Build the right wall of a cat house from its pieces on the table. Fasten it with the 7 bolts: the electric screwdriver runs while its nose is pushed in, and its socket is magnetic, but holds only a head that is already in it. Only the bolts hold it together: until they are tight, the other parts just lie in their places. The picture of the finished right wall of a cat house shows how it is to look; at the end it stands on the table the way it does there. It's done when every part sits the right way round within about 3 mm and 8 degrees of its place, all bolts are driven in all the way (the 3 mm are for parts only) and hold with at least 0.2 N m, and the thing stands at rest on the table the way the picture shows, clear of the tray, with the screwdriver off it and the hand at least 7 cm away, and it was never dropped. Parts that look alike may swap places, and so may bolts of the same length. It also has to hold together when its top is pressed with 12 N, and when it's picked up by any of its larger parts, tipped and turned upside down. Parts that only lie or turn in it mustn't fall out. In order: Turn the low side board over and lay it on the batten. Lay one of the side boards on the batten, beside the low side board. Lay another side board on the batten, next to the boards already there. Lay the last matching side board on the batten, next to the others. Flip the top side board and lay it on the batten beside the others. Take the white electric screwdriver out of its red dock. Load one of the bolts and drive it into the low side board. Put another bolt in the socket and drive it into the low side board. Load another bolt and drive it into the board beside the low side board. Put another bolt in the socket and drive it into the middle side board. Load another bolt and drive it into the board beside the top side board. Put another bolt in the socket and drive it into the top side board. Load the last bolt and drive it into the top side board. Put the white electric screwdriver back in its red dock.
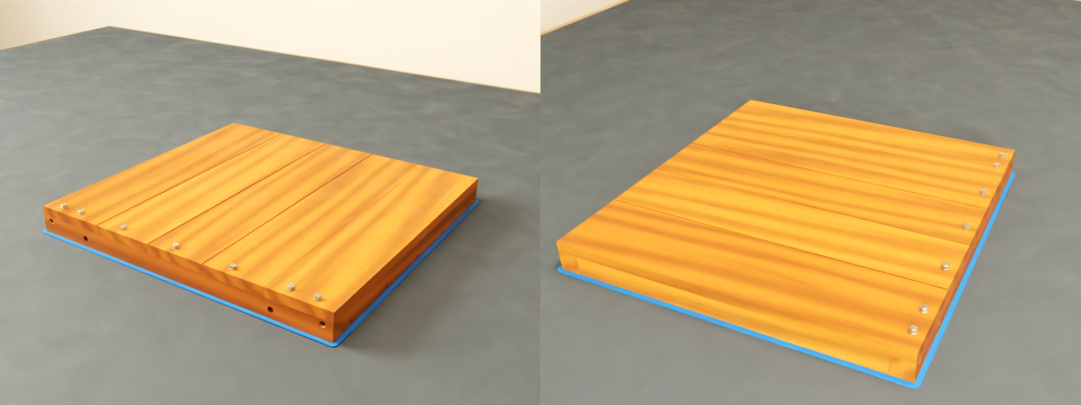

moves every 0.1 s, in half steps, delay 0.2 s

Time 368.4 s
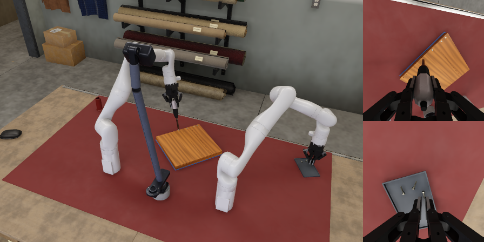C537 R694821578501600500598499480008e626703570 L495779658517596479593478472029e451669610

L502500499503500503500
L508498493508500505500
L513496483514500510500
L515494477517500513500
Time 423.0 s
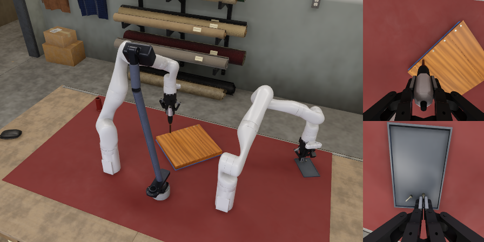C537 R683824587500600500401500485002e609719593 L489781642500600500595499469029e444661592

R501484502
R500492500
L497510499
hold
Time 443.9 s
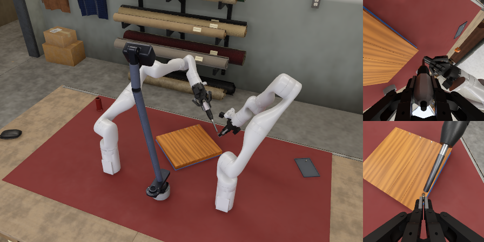C537 R563798612454584528558505582002e614672539 L544773645538558428581441495029e466706643

R497496503
R500496504
R500496504
R501498504500502500500
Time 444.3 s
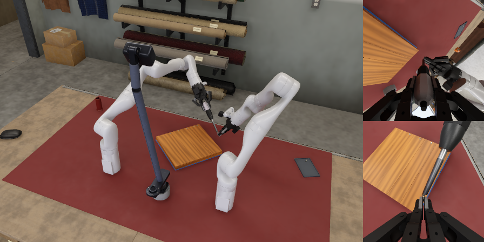C537 R563797613454584528558505582002e613672539 L544773645538558428581441495029e466706643

R501498504
R501500504496506501500
R501500502491512505500
R497500499486520509500
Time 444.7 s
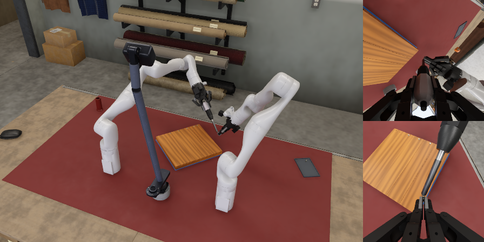C537 R563797613454585528559506580002e613672540 L544773645538558428581441495029e465706643

R497500497483526511500
R495498498481528511500
R496496500483524511500
R496496500488518509500
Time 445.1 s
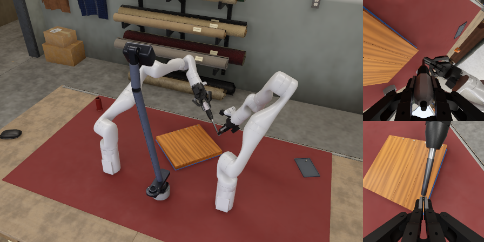C537 R562797613453584526570518570002e611671541 L544773645538559429581441495029e466706642

hold
hold
R500500500500500500500
hold
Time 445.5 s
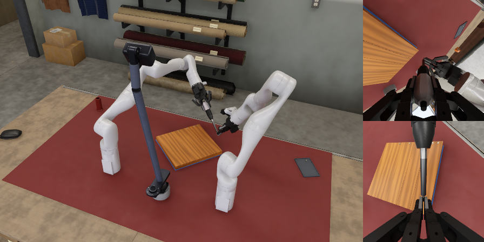C537 R562797613452584525576526560002e610671542 L544773645538558428581441495029e466706643

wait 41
R498500501500500500514
R498500501500500500506
hold
hold
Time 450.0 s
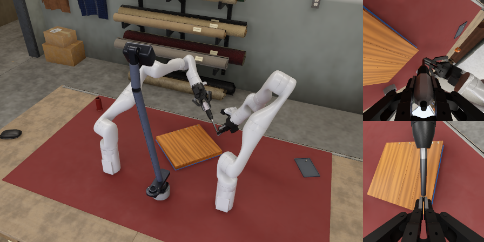C537 R562797613452584525575526560018e610671542 L544773645538559428581442495029e466707643

R502500499
R504496499
R509490497498502501500
R517488494496508501500 L492498501501500502500
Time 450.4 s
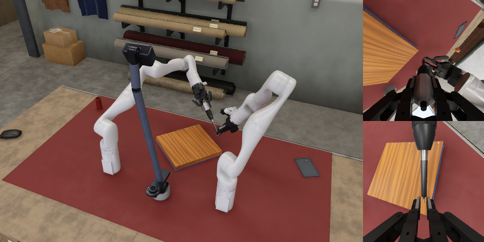C537 R562796613452584525575526560012e610671542 L544773645538558428581441495029e466706642

R527490492492518503500 L481498501503500503500
R541492489487528505500 L465498502508500504500
R553492487482538504500 L450498503513500506500
R567498486477550506500 L433496503516500509500
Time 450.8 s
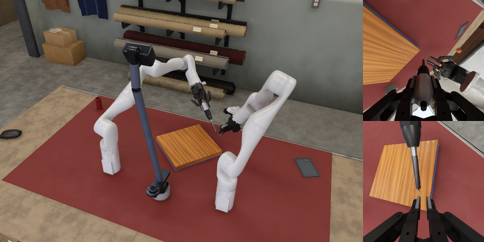C537 R567794611453584526582530549012e608668538 L541773645537561430582443493029e464702641

R572504486471560509500 L420496504517502513500
R576510487469564509500 L413496502520502514500
R572512486470564507500 L411496501520502514500
R572514488472564506500 L411492501522502513500
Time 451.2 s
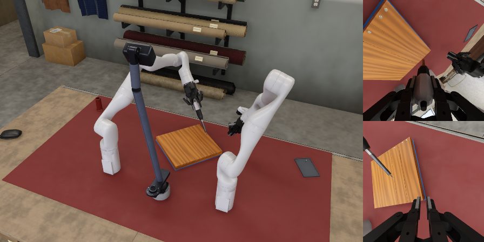C537 R580794608458587528591540513012e605666536 L527773645533571437585450488029e459692635

R574514488473564508497 L407496502523502515500
R574514486473564508500 L406494505522502513500
R574516486475566507500 L407494507520500514500e469450445
R572516488477566508500 L409494508520500514500
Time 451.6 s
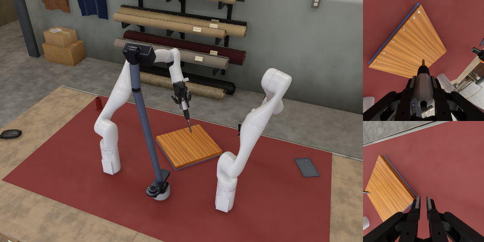C537 R598797605467590527579542456008e602665538 L506773645524584451590462479029e449675622

R572516488479566508500 L412494503520502514500
R571514489481566507500 L416494503520502514500
R566512488481564507500 L425496504517502513500
R567512486483562506500 L437500504514502510500
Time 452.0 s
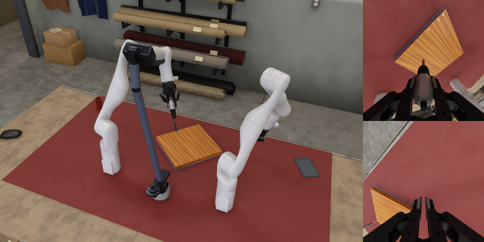C537 R612800603474593528546537419008e602666541 L487772647516592464593474474029e442666610

R566512488485564506500 L450504503512500508500
R569514485486566507500 L461504504509500507500
R571514484486568507500 L471506502507500506500
R574512488488570507500 L484510502
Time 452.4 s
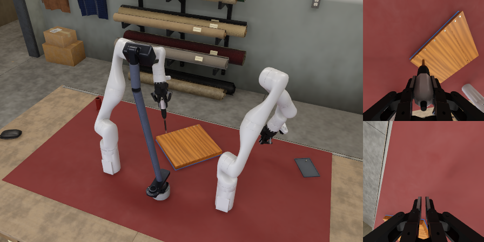C537 R625803600481594528507529405008e602667544 L477772647511596472594481472029e438662605

R574510488490568508500 L491514499503500501500
R574514486490568508500 L497514499
R574514486492570507500 L499512498
R572512488494568507500 L500510500
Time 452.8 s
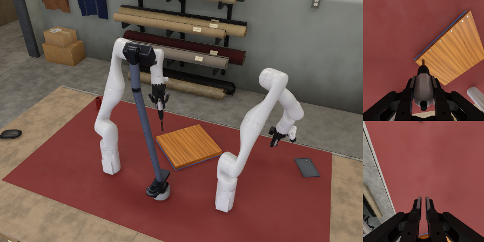C537 R642806597490596527452519414008e604671550 L473775647509597475594484471029e437661603

R571512484494568507500 L500508500
R567510486496566508500e507522531 L500504500
R565514485498566507500 L500502500
R569512485500566506500
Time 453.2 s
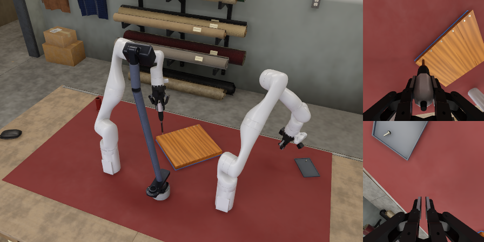C537 R657808594497597526416512447008e606675556 L473777647509597475594484471029e437662604

R568514488500566506500
R574514486502568506500
R571514489503568508500e515536535
R568512488505566507500e508546550
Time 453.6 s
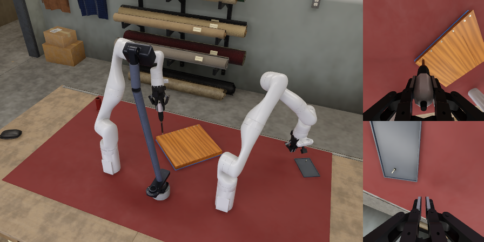C537 R670810592504597526401508487008e608679560 L473778647509597475594484471029e437662604

R565516491504562505500
R560520490504558505500
R550524490503548503500
R539524490503538501500e521526509
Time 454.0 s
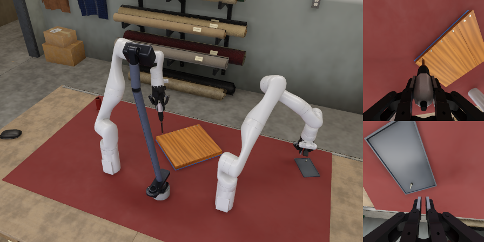C537 R684814589512596525406503534008e611688569 L473778647509597475594484471029e437662604

R525524493501524502500
R513522495501514502500
R506516498
R504510499
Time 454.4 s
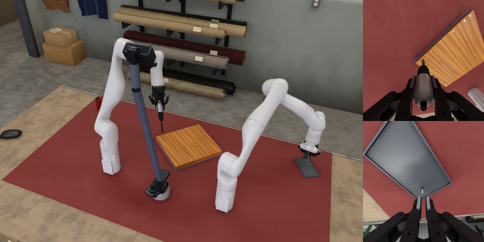C537 R691819588515596523417500555008e615694572 L473778647509597475594484471029e437662604

R501504502
hold
hold
hold
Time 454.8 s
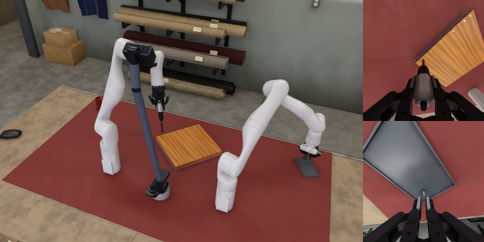C537 R692821588515596523418500557008e617696572 L473778647509597475594484471029e437662604

hold
hold
hold
hold
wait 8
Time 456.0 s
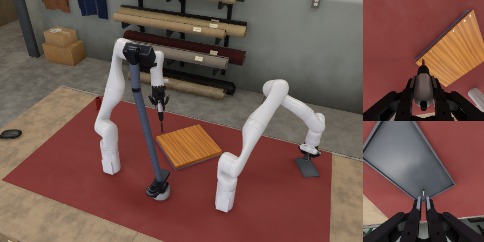C537 R691820588515596523418500557008e617696572 L473778647509597475594484471029e437662604

hold
hold
hold
hold
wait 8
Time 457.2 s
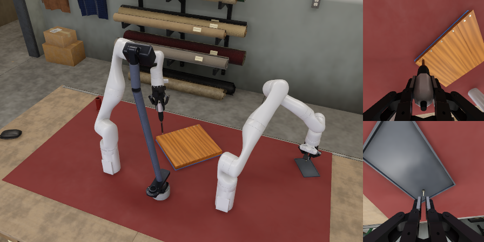C537 R691821588515596523418500557008e617696572 L473778647509597475594484471029e437662604

hold
hold
hold
hold
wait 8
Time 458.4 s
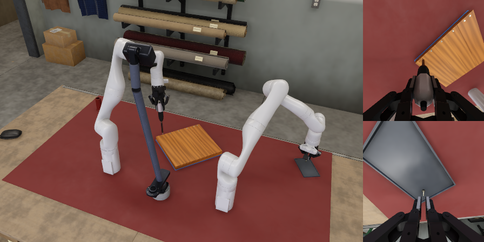C537 R691821588515596523418500557008e617696572 L473778647509597475594484471029e437662604

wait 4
L500500500
hold
L499504498
L500506500
L500506500
L499504503
L498502501
